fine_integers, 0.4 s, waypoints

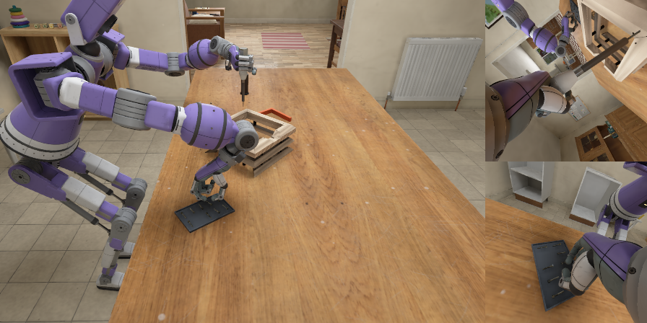R 526 -382 26, 2 -26 -96, -99 12 -5, 3, tips 17 34 106, 18 61 108, 6 43 74, -10 40 66. L 693 64 285, 94 -32 -5, 33 94 4, 0, tips 36 -65 102, 20 -37 69, 6 -36 69, -9 -32 64. Base. Camera 604 -1086 638, 2 83 -56, 100 -2 1
52560,-38214,2619,19588,-22259,3190,332,1741,3361,10624,1832,6057,10805,618,4329,7413,-1002,4002,6640,69341,6351,28472,3013,15999,-2236,0,3573,-6533,10185,1973,-3677,6917,573,-3576,6850,-943,-3187,6415,0,0,0

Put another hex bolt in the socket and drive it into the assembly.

52548,-38214,2632,19588,-22261,3191,329,1748,3422,10635,1815,6021,10722,615,4339,7434,-1001,4052,6580,69735,5921,28407,3023,16054,-2233,0,3404,-7078,9877,2101,-4462,5711,473,-4576,5750,-1097,-4292,5119,-1,0,0
